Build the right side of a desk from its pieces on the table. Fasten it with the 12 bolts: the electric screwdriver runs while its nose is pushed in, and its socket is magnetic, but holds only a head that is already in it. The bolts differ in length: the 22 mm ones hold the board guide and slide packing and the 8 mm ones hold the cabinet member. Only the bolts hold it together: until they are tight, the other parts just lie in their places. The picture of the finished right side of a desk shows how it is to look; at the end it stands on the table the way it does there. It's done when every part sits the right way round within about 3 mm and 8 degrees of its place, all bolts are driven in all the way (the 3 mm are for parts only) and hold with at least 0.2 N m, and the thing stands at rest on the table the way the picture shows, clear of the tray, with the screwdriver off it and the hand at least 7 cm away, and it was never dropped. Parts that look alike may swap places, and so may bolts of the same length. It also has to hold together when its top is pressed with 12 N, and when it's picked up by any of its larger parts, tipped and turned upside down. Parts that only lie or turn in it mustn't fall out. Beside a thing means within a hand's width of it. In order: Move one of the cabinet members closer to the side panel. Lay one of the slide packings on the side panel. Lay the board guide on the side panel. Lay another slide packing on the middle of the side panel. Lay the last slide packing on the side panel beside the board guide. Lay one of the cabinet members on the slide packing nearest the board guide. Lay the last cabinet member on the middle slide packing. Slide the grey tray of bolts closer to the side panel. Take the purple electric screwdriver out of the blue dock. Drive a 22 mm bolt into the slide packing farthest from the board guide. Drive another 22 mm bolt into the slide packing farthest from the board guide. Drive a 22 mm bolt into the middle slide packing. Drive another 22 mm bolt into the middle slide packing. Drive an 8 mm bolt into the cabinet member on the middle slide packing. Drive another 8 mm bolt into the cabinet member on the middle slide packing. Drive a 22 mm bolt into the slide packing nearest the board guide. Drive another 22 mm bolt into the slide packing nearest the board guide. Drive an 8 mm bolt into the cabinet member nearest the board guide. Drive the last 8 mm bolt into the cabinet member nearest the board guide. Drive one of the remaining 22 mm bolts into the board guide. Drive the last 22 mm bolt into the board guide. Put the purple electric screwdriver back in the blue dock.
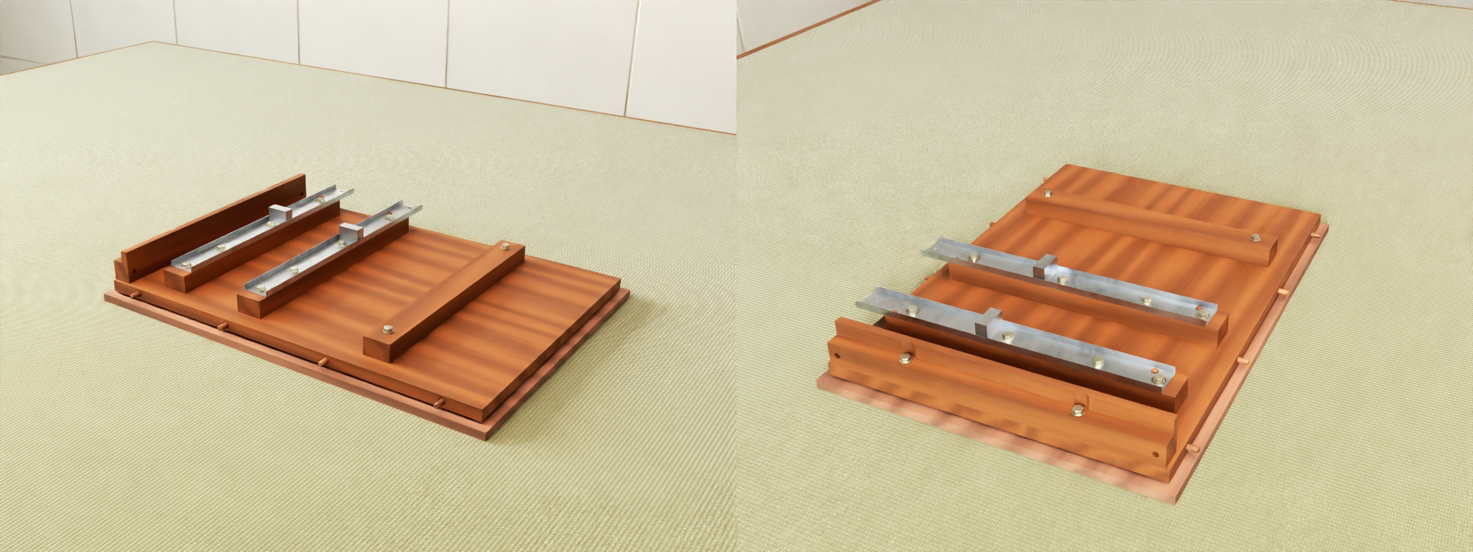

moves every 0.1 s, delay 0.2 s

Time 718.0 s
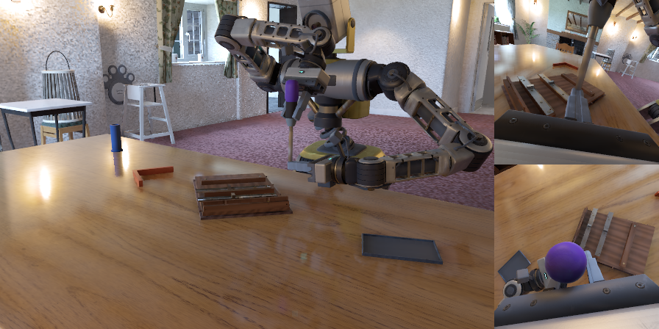C515 R528540514460585465434500575029e490486573 L529571516421508560560500580000e640560507

hold
L500500501500500500514
L500500500500500500510
L500501500
hold
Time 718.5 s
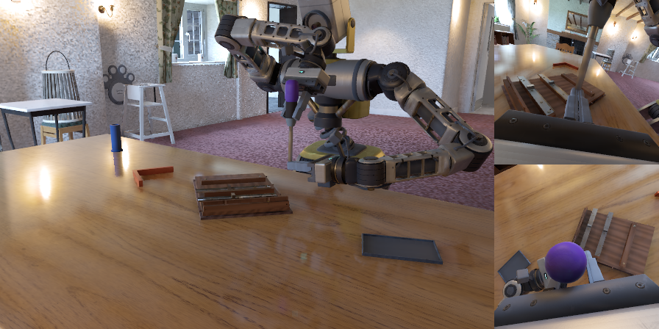C515 R528540514460585465434500575029e490486573 L529571516421509560560500580010e640560507

hold
L501500499
L503500497
R500498500 L506500495
R500497500 L509499493
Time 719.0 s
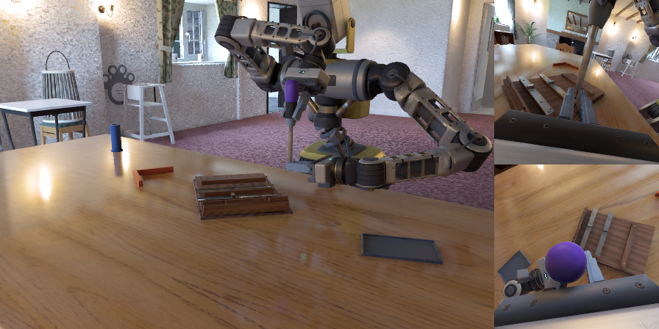C515 R528541514460585465434500575029e490486573 L529572515421508560560500580010e640560507

R498496499 L515498488
R496495498 L522498483e513495504
R490495494 L528496478
R482497489 L533493474e515495506
R472503485e488504505 L535491473e513497507
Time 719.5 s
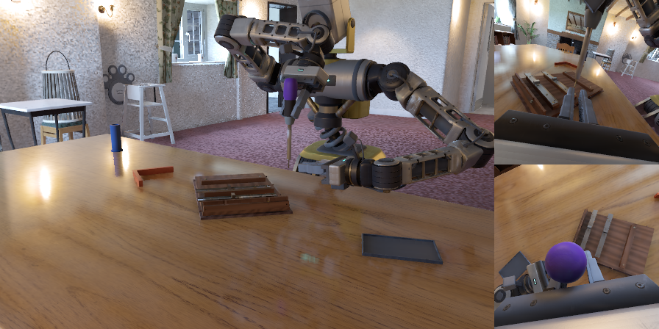C515 R526539513460585465434500575029e489486574 L539571508421509560560500580010e646557508

R465507482 L535492474e512498507
R462510478 L532493476e508499506
R462512475 L528494479
R462510475 L520496484
R462509477 L513497489
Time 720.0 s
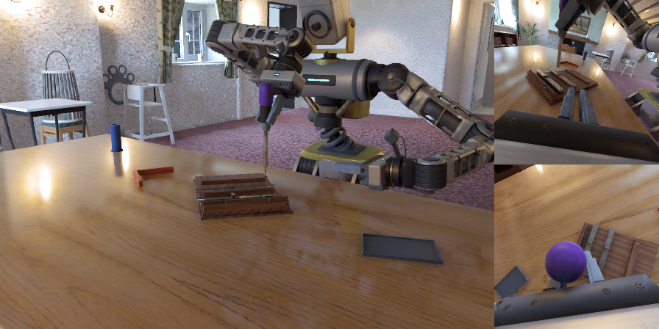C515 R507543502460585465434500575029e482491576 L557566494420509560560500580010e652555511

R464509480 L507498495
R468510482e496510499
R475510486 L500500500
R483510491
R491507495
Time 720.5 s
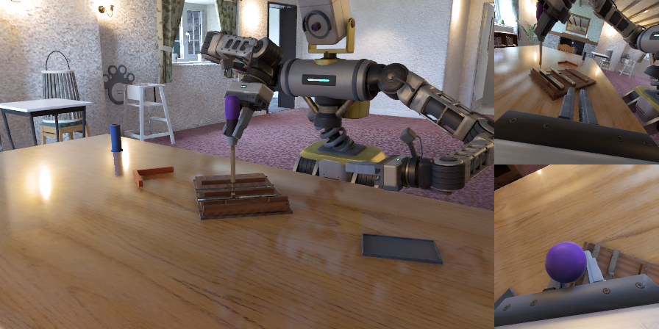C515 R489549491460585465434500575029e479498575 L561566491421509560560500580010e653554511

R497504498
R500502500
hold
hold
hold
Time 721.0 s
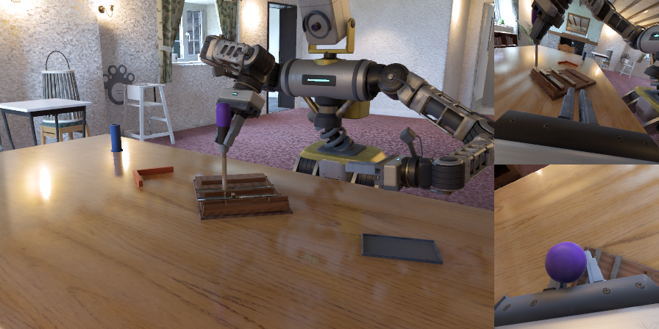C515 R487552490460585465434500575029e479500575 L561566491421509560560500580010e653554511

hold
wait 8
R500501500
R500503500
R501504501
R502503502
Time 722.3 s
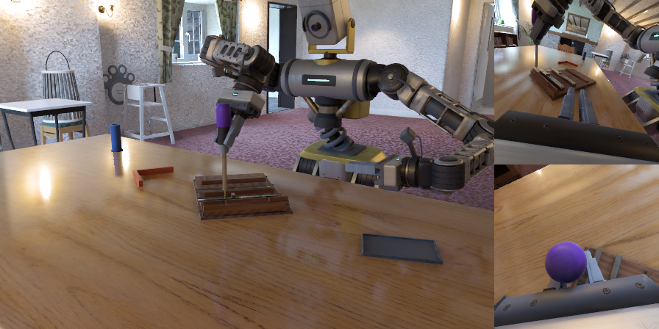C515 R487553490460585465434500575029e478500574 L561566491421509560560500580010e653554511

R501502501 L500500500
R500503501
R500503500
hold
R500501499
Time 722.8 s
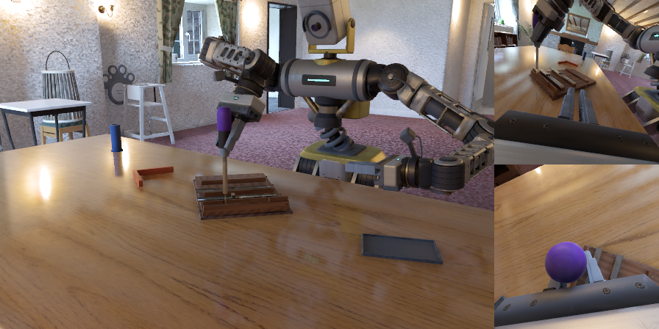C515 R487555490460585465434500575029e478501574 L561566491421509560560500580010e653554511

hold
R500501500
R500501500
R499501500
R499501499
